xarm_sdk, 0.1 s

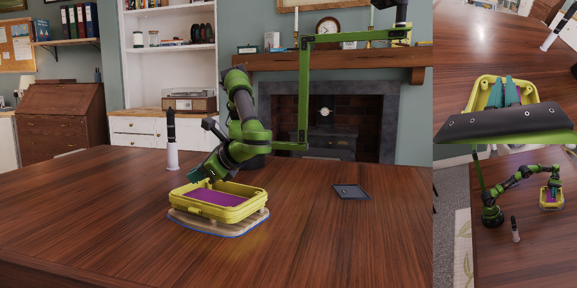R 470 30 96, -30 -81 -50, -93 12 36, 9. Camera 1210 401 343, -90 -38 -20, -38 92 -2
arm.set_servo_cartesian([470.4, 30.2, 96.1, 144.3, -52.0, -67.6])
arm.set_gripper_position(79)

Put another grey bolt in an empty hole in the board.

arm.set_servo_cartesian([481.5, 12.2, 84.0, 145.6, -56.8, -70.4])
arm.set_gripper_position(72)
